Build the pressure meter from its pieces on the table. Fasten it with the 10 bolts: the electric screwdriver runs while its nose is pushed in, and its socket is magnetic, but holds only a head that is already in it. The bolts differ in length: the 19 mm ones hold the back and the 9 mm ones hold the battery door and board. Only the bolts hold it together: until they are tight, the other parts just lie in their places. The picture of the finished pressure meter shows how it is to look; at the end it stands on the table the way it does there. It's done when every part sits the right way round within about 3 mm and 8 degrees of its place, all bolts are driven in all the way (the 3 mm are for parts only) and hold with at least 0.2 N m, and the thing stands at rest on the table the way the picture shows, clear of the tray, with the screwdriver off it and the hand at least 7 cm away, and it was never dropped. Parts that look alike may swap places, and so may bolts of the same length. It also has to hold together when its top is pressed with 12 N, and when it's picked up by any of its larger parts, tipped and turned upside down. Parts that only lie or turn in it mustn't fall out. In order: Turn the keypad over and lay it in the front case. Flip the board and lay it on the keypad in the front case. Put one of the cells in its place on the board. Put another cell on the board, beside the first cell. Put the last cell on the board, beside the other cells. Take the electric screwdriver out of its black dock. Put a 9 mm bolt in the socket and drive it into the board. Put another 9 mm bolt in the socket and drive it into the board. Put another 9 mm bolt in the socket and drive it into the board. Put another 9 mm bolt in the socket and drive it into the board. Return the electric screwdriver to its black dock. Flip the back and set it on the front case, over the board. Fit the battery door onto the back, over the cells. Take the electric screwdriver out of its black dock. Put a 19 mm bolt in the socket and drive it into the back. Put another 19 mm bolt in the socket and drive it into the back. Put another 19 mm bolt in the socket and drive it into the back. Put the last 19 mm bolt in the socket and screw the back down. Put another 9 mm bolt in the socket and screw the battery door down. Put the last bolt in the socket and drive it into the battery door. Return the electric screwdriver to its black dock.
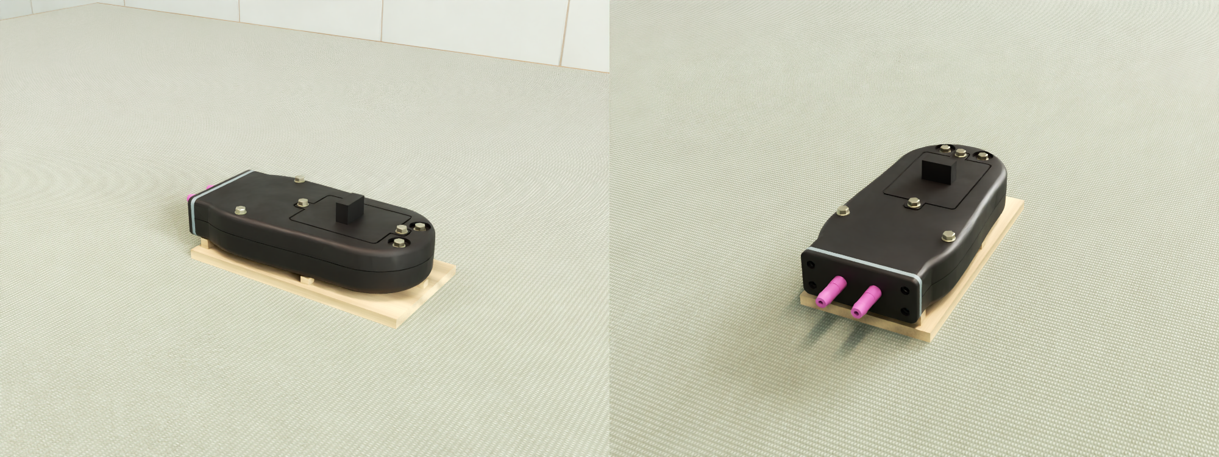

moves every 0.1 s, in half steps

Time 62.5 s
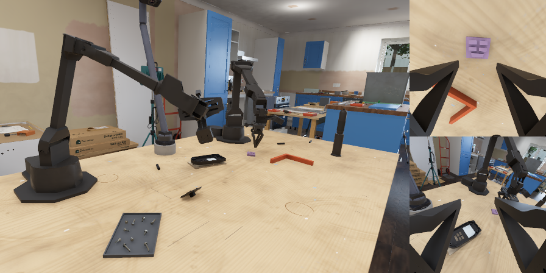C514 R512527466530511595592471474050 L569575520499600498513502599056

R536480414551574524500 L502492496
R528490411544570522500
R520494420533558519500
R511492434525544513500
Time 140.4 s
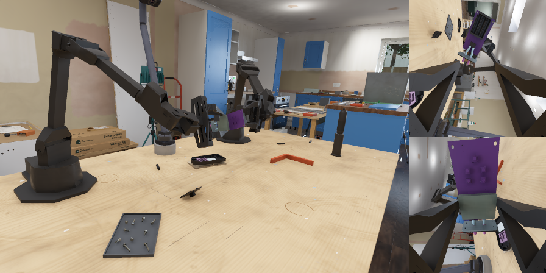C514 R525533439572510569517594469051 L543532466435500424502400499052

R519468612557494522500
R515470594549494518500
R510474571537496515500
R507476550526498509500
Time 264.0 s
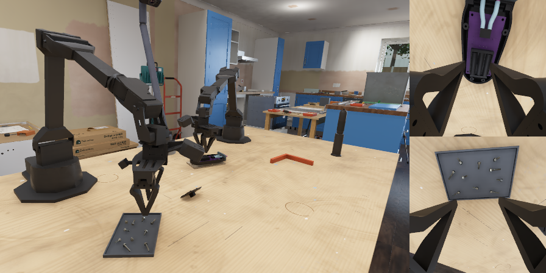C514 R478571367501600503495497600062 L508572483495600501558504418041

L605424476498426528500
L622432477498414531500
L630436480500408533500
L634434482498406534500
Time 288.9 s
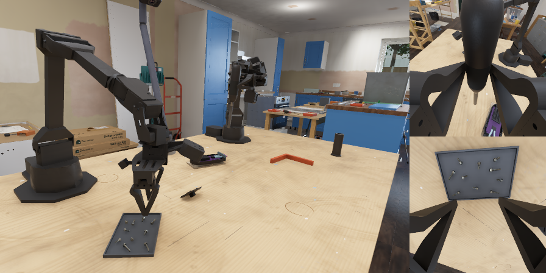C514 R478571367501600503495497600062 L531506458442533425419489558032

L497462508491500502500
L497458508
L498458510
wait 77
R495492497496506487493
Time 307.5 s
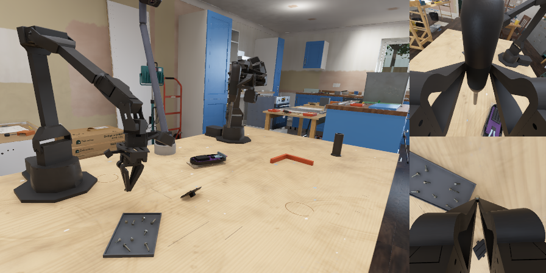C514 R460572390498599490444507582002 L531506458442532425419489558032

R454472563467412526500
R463470552466416525500
R477466540465418524500
R505464533466426519500
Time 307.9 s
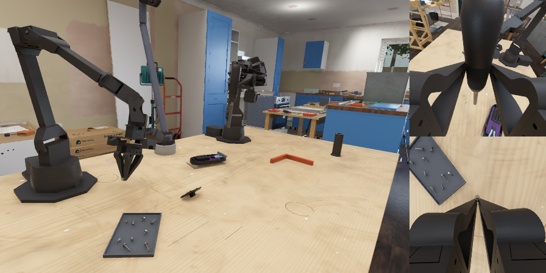C514 R455569398491595471413507548002 L531506458442532425419489558032

R535464527468432515500
R571462528471440510500
R602460530473446506500
R617460538474452501500
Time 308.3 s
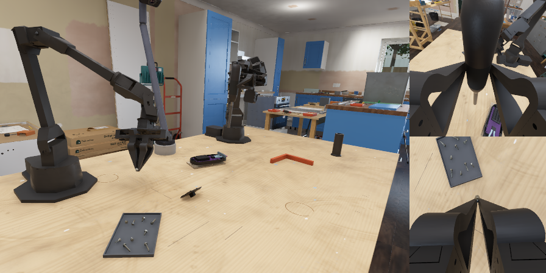C514 R464564402497589455402506517002 L531506458442532425419489558032

R625460547476456500500
R624462555476458500500
R622462565475458499500
R619464573476458497500
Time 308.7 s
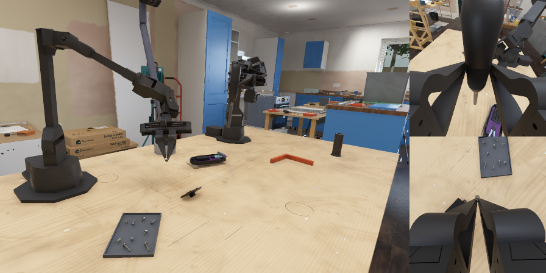C514 R482560411508583444400505494002 L531506458442532425419489558032

R617464583475458496500
R613468590476460494500
R609470598475462493500
R605472605475462493500
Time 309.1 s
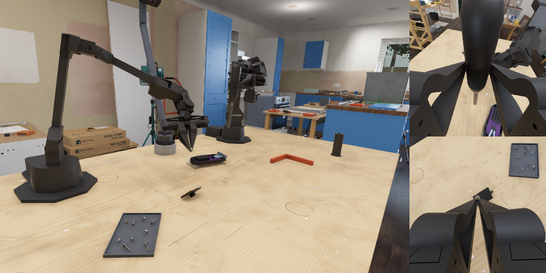C514 R498556424521575437404505473002 L531506458442532425419489558032

R599474610476462492500
R590474618476462492500
R582474622477464489500
R573476630477464489500
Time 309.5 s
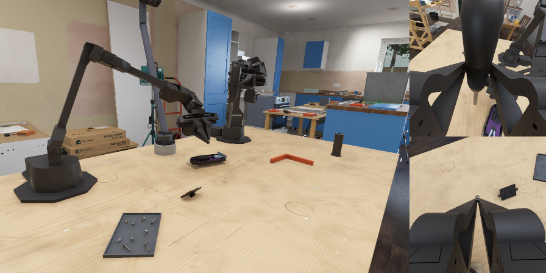C514 R510554439534567434410503456002 L531506458442532425419489558032

R566478634477466486500
R556480635477468486500
R548482629480470486500
R541484609482474486500
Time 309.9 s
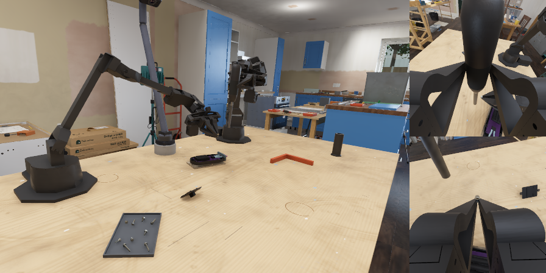C514 R519554459549557434419501441002 L531506458442532425419489558032

R538484581487478488500
R540484542
R543484510496492493500
R543486485
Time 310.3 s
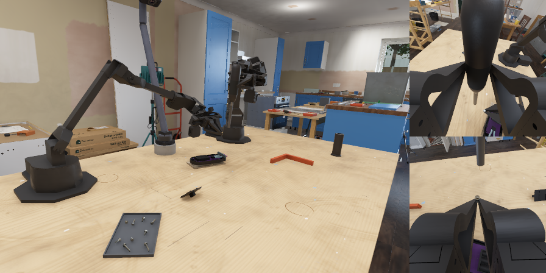C514 R524554468557551435425499434002 L531506458442532425419489558032

R541486474500498494500
R534484475
R527482482
R519482488
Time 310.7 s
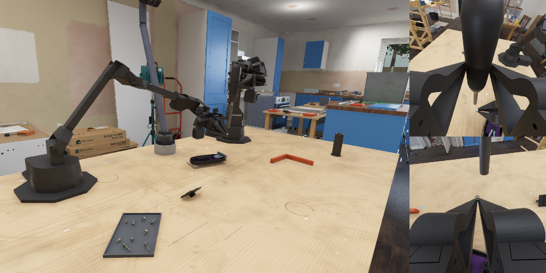C514 R529554464557551435426499433002 L531506458442532425419489558032

hold
R507474499502498493500
R503468500
R503466500
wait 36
L500470506
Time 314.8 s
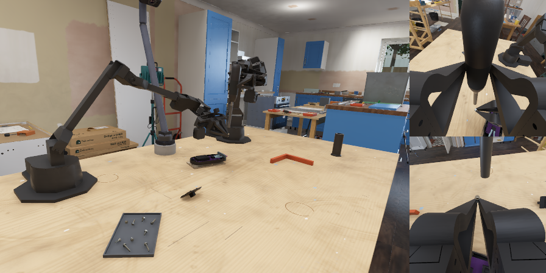C514 R529554463558550436426499433002 L531506458442532425419489558032

L503480506496500504500
L507488505497500505500
L512496505500500508500
L517500507501500510500
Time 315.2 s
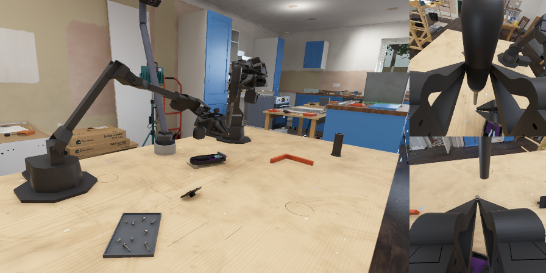C514 R529554463558550436426499433002 L532506458441531426420488558032

L518504508502498511500
L519504510502498511500
L516504509501498513500
L512500508
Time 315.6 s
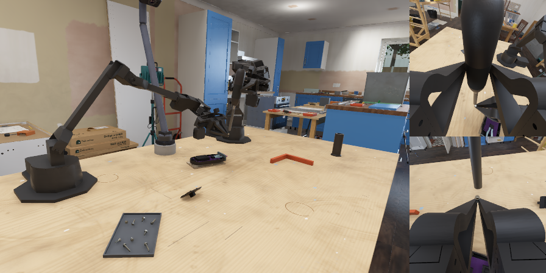C514 R529554463558550436426499433002 L535509459440530426420482558032

L508498506500500508500
L507494505
L504492504
hold
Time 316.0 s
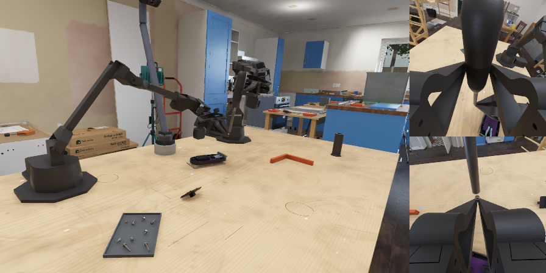C514 R529554463558550436426499433002 L535511459439530426421480557032

hold
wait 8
L500486503
L497488503
L494492503
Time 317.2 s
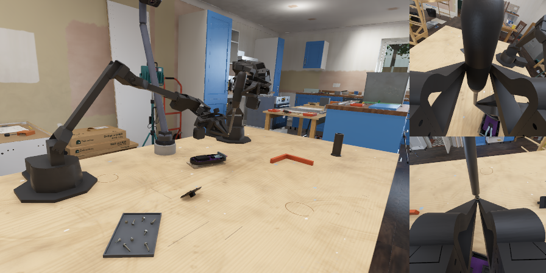C514 R529554463558550436426499433002 L535511459439530426421480558032

L494494503
R501466501 L494494503
R503464500503500492500 L496492501
R506462500 L496492501
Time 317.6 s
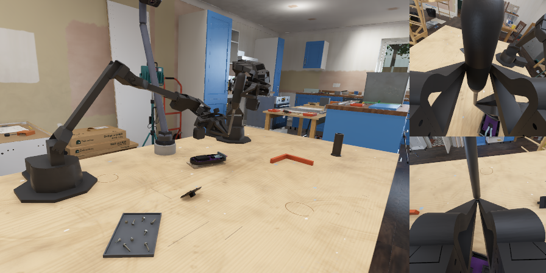C514 R529554463558550436426499433002 L535512459439530427421480558032

R507460499 L496494501
R506456497503498489500 L493492501499500501500
R507446496503496489500 L493488501497504503500
R507438493504490486500 L493484501496510501500
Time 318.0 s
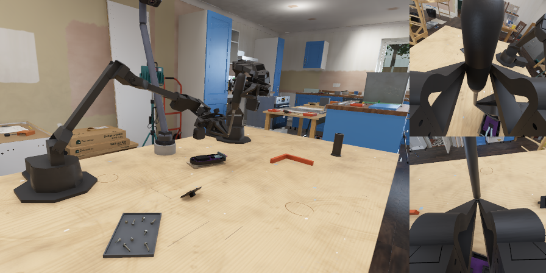C514 R529555463558550436426499433002 L535513459439530427421480558032

R507436493504480486500 L490482504493522501500
R506430492505470485500 L489476502491532502500
R506430492507460483500 L487476504489540502500
R506430492507454483500 L488478505487546504500
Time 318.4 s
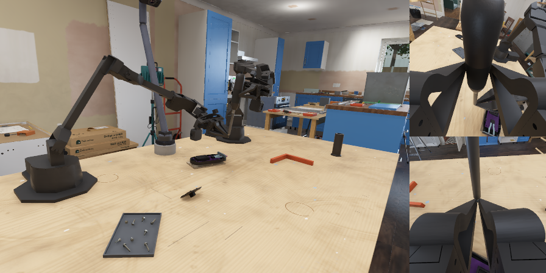C514 R530555463568550446438500422001 L534513460428528437431483571032

R506432492507450483500 L488480505487548504500
R505432493507450483500 L490480507489550502500
R506434495508450482500 L490482507489550502500
R504434496507450483500 L488482508489550502500
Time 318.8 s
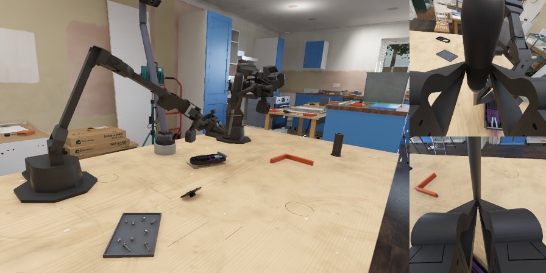C514 R530554463580549467460503408000 L533512461414525456452486587032

R504436496507452483500 L491484508489548502500
R503436495505458485500 L491484508489542499500
R502438496505468485500 L484484509489534497500
R500440494504480486500 L479478513489522494500
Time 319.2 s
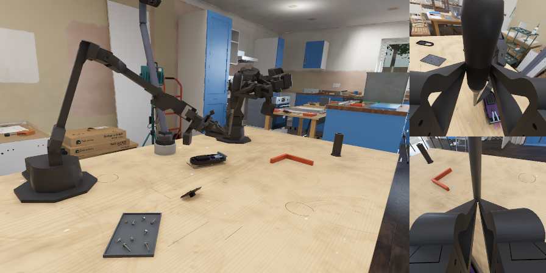C514 R530554463587548485480505402002 L532512462406524474471490595032

R500442492 L473464521488512489500
R502446487503498489500 L473452527486506491500
R502446485 L477448526488504492500
R504444480505504490500 L483444526490502495500
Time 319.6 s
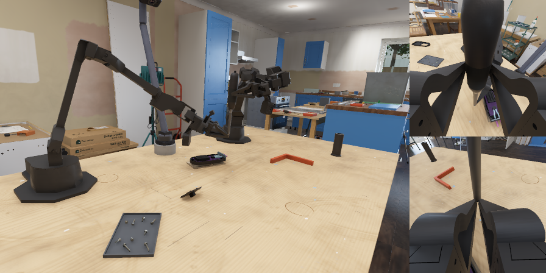C514 R530554463587548488483505402002 L530512463407527477474494596032

hold
hold
hold
hold
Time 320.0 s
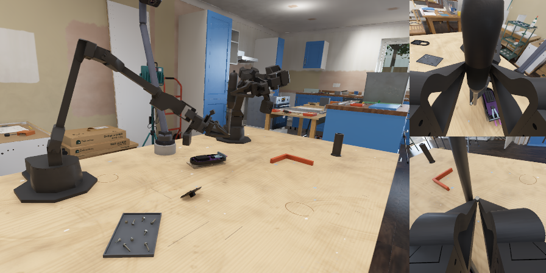C514 R531553461587548486482505402002 L529512463407528477474492596032

L490448519
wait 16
R502456496 L492446518
R501464499503500492500 L491438516487500501500
R503468500503500495500 L491432514486498499500
R503470500 L489430512489494499500
L487426509490488501500
L484418503490478498500
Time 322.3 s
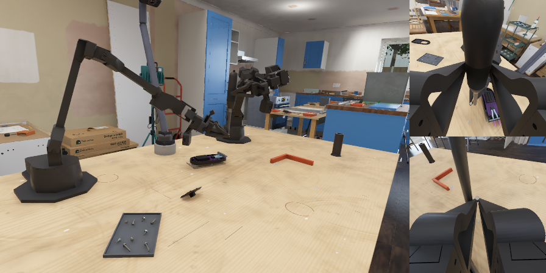C514 R530553461587548486482505402002 L529511463407529475472491595032

L482416500492466500500
L483418496493454498500
L488420495493444498500
L496424498493440498500
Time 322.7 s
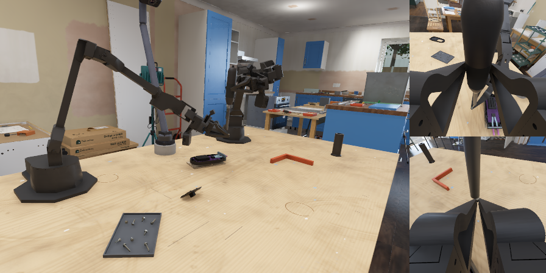C514 R530553461587548486482505402002 L528508460413530460455489589032

L501426504492438500500
L508430512490442501500
L512434516487450501500
L513440521487462501500
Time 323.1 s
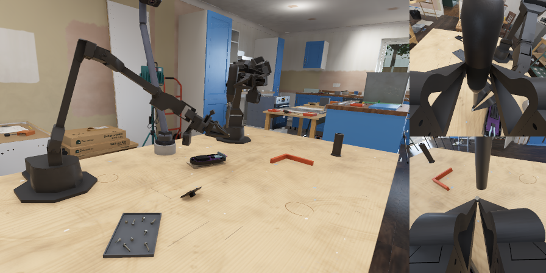C514 R530553461587548486482505402002 L529505457433532433427488568032

L512444522487472501500
L506448522487482501500
hold
L496448520
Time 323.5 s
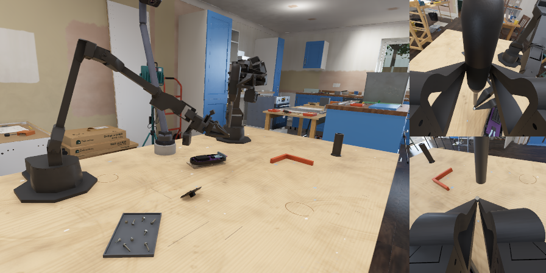C514 R530553461587548486482505402002 L531505458442532425420489558032

L495448518
L496454514490500501500
L498456510
hold
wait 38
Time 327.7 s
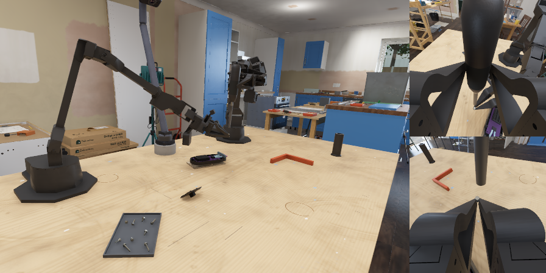C514 R531553461587548487482506402002 L531506458442532425419490558032

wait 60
R499468501502500493500
R489460502503500492500
R477458504
R461458505
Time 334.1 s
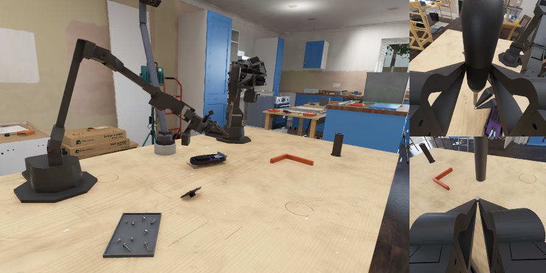C514 R529553461587548486482506402002 L531505458442532425419490558032

R453456496507504493500
R450462480513512494500
R454466455522524494500
R466470426530536495500
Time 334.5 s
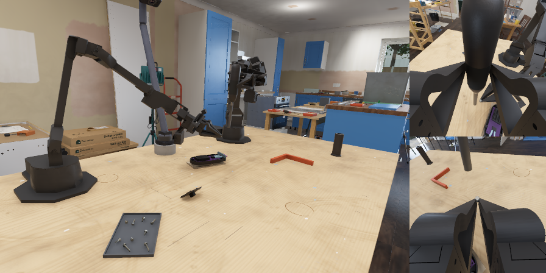C514 R522553458585549483475511404002 L531505458442532425419490558032

R477472400537548496500
R486474376546558497500
R486476367550564496500
R484478365553566493500
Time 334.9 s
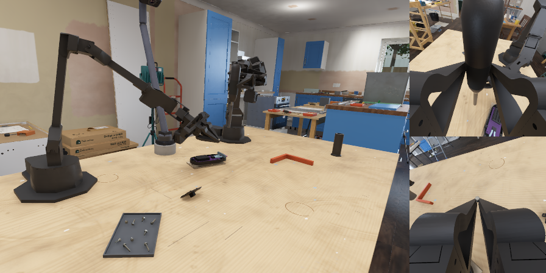C514 R520554443579555472451528417002 L531505458442532425419490558032

R478480367551568492500
R472482370553570490500
R467484374552570489500
R463486378550570487500
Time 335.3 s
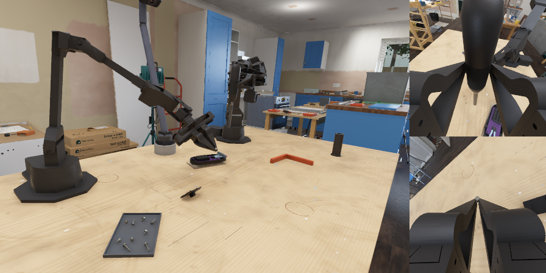C514 R516556421566564460425549455002 L531505458442532425419490558032

R460486383549570486500
R457486388548570484500
R453486397549572483500
R450488402548572481500
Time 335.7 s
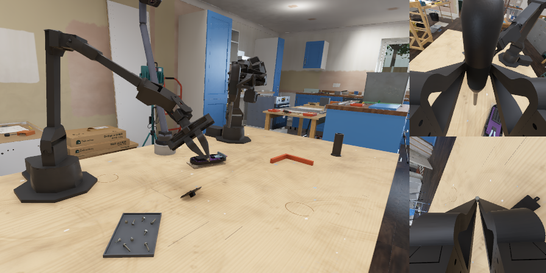C514 R510558405552572455419559499002 L531505458442532425419490558032

R447490408548574481500
R444496410548574481500
R440502414548578481500
R435508418548580481500
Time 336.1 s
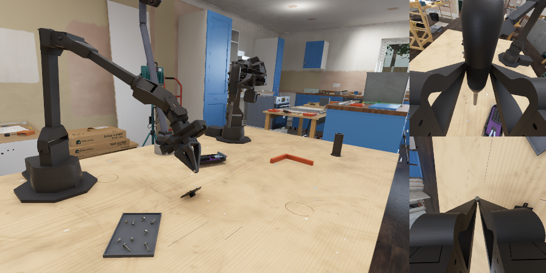C514 R502561393541580456429559540002 L531505458442532425419490558032

R434518423548584484500
R432530427547584487500
R433536434547586490500
R433538440546586488500
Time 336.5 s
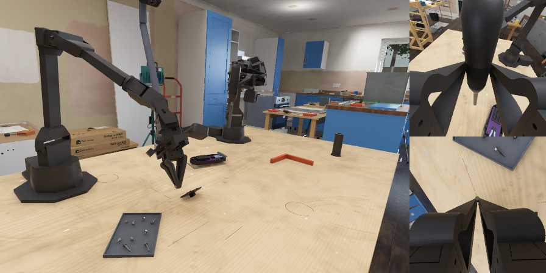C514 R491567381526589463465544583002 L531505458442532425419490558032

R434538444546588488500
R435536451545588487500
R437532454545588487500
R441528458543590485500
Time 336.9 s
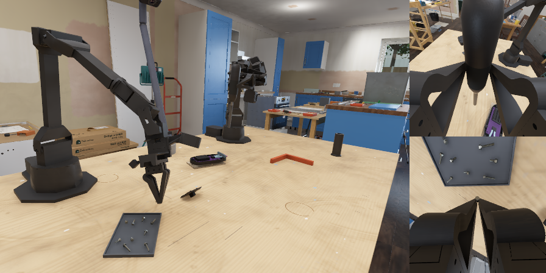C514 R482573373518595475510523597002 L531505458442532425419490558032

R447528462540586485500
R452528468536580486500
R462532475532566488500
R471536480523552490500
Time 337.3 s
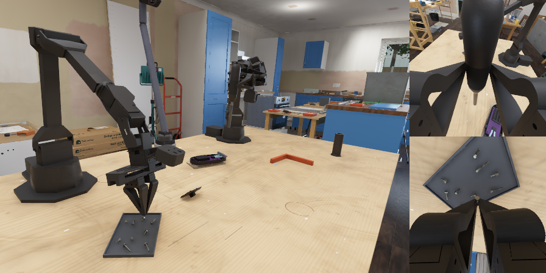C514 R475577369517598486547505588002 L531505458442532425419490558032

R481538485515536492500
R489538491509522495500
R493534495
R497526500
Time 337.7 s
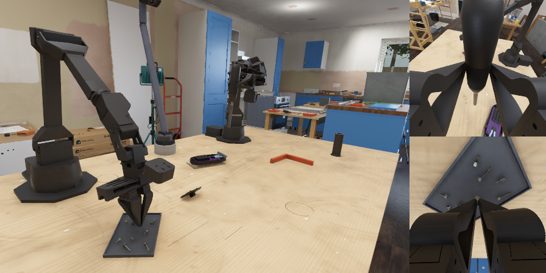C514 R473583367518598490560497580002 L531505458442532425419490558032

R499518499
R500512500
R500508500500502500514
R500504500500502500508
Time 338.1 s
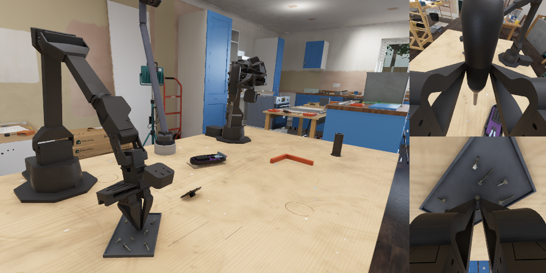C514 R473585367518598490561497580009 L531505458442532425419490558032

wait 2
R504488496497500497500
R509468492495500494500
R515454489493500493500
R516440488
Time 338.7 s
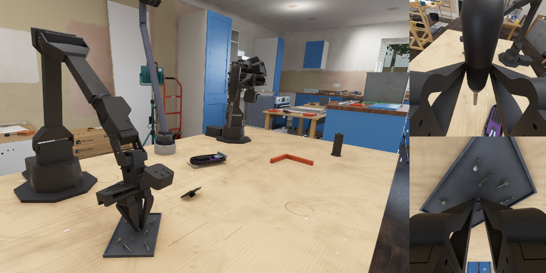C514 R472585367517598491561497579010 L531505458442532425419490558032

R521434487493498490500
R519438488
R516446491
hold
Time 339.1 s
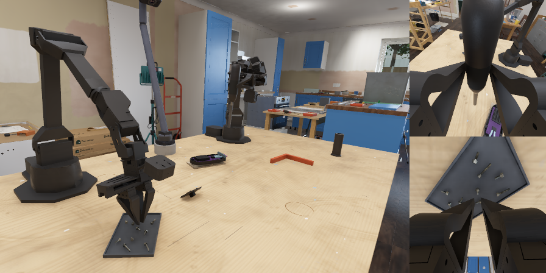C514 R473580367518598490560497580010 L531505458442532425419490558032

R513462491
hold
hold
hold
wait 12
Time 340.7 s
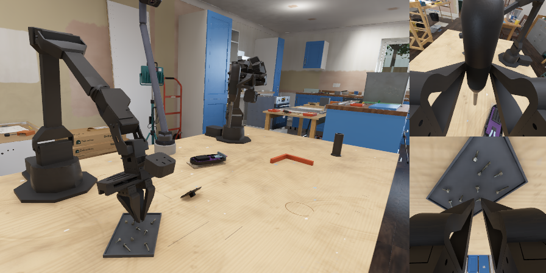C514 R474579367518598490560497580010 L531505458442532425419490558032

hold
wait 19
R510474493496500493503
R504488496497500497503
R500504500499498499503
